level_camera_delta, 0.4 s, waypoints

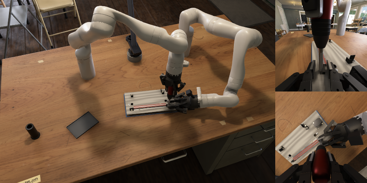R 171 939 784, 0 100 0, 85 0 -53, 32. L 189 1062 783, -97 23 5, 6 0 100, 30. Camera 1109, 0 77 63, 100 0 0

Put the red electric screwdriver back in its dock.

R500495500500500500468 L520493499500500500500
